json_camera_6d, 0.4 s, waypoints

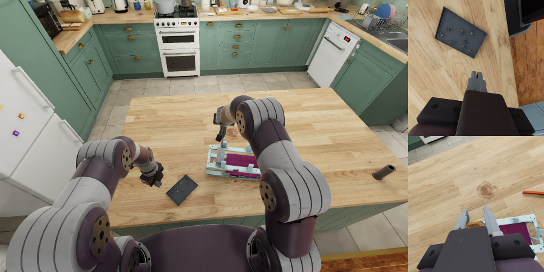R 100 -73 888, 10 1 100, 99 9 -10, 35. L -217 224 822, 7 67 74, -41 69 -59, 2. Base. Camera 899, 0 -65 -76
{"right": {"position": [0.100, -0.073, 0.888], "rotation": [0.087, -0.996, 0.006, 0.992, 0.086, -0.096], "gripper": 0.035}, "left": {"position": [-0.217, 0.224, 0.822], "rotation": [0.908, 0.267, -0.322, -0.413, 0.693, -0.591], "gripper": 0.002}, "base": [0.000, 0.000, 0.000]}

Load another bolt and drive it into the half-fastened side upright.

{"right": {"position": [0.101, -0.066, 0.894], "rotation": [0.097, -0.995, 0.006, 0.991, 0.096, -0.092], "gripper": 0.026}, "left": {"position": [-0.217, 0.224, 0.822], "rotation": [0.908, 0.267, -0.322, -0.413, 0.693, -0.591], "gripper": 0.000}, "base": [0.000, 0.000, 0.000]}
